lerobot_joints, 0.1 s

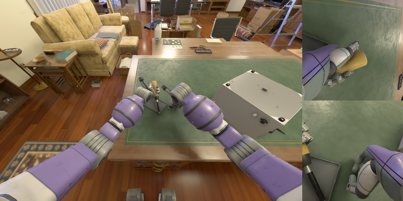R joints 57 24 -42 97 17 -94 90, 524 -121 12, -7 32 -94, 67 -69 -28, 2, tips 18 35 106, 18 59 108, 6 43 74, -10 40 66. L joints 59 3 -36 69 18 -39 144, 669 -65 64, 60 -79 -7, -37 -36 85, 0, tips 66 -95 79, 21 -32 77, 5 -28 62, -11 -27 54. Torso joints 419. Base. Head 0 51. Camera 167 0 534, 63 0 -78, 1 -100 0
{"right_j1.pos": 57.4, "right_j2.pos": 24.0, "right_j3.pos": -42.5, "right_j4.pos": 96.9, "right_j5.pos": 17.3, "right_j6.pos": -93.8, "right_j7.pos": 89.7, "right_grip.pos": 2, "right_thumb_x.pos": 17.7, "right_thumb_y.pos": 34.6, "right_thumb_z.pos": 105.8, "right_index_x.pos": 18.2, "right_index_y.pos": 59.3, "right_index_z.pos": 107.6, "right_middle_x.pos": 6.4, "right_middle_y.pos": 43.0, "right_middle_z.pos": 74.1, "right_ring_x.pos": -9.9, "right_ring_y.pos": 40.3, "right_ring_z.pos": 66.0, "left_j1.pos": 58.8, "left_j2.pos": 2.8, "left_j3.pos": -36.4, "left_j4.pos": 68.9, "left_j5.pos": 17.6, "left_j6.pos": -38.6, "left_j7.pos": 144.2, "left_grip.pos": 0, "left_thumb_x.pos": 66.1, "left_thumb_y.pos": -95.0, "left_thumb_z.pos": 79.1, "left_index_x.pos": 21.2, "left_index_y.pos": -31.7, "left_index_z.pos": 76.8, "left_middle_x.pos": 4.9, "left_middle_y.pos": -27.5, "left_middle_z.pos": 62.5, "left_ring_x.pos": -11.0, "left_ring_y.pos": -27.1, "left_ring_z.pos": 53.7, "t1.pos": 419.1, "forward.pos": 0.0, "left.pos": 0.0, "turn_left.pos": 0.0, "pan.pos": 0.4, "tilt.pos": 51.1}

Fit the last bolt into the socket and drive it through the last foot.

{"right_j1.pos": 57.4, "right_j2.pos": 24.1, "right_j3.pos": -42.5, "right_j4.pos": 96.9, "right_j5.pos": 17.3, "right_j6.pos": -93.8, "right_j7.pos": 89.7, "right_grip.pos": 2, "right_thumb_x.pos": 17.7, "right_thumb_y.pos": 35.4, "right_thumb_z.pos": 105.9, "right_index_x.pos": 18.1, "right_index_y.pos": 59.1, "right_index_z.pos": 107.5, "right_middle_x.pos": 6.3, "right_middle_y.pos": 43.2, "right_middle_z.pos": 74.3, "right_ring_x.pos": -9.8, "right_ring_y.pos": 40.4, "right_ring_z.pos": 65.2, "left_j1.pos": 58.8, "left_j2.pos": 4.1, "left_j3.pos": -36.9, "left_j4.pos": 68.8, "left_j5.pos": 23.3, "left_j6.pos": -35.7, "left_j7.pos": 141.5, "left_grip.pos": 0, "left_thumb_x.pos": 64.2, "left_thumb_y.pos": -95.4, "left_thumb_z.pos": 80.1, "left_index_x.pos": 21.3, "left_index_y.pos": -31.5, "left_index_z.pos": 72.6, "left_middle_x.pos": 4.8, "left_middle_y.pos": -29.1, "left_middle_z.pos": 61.2, "left_ring_x.pos": -11.2, "left_ring_y.pos": -29.2, "left_ring_z.pos": 50.7, "t1.pos": 419.1, "forward.pos": -0.1, "left.pos": -0.1, "turn_left.pos": 0.0, "pan.pos": 0.5, "tilt.pos": 51.1}
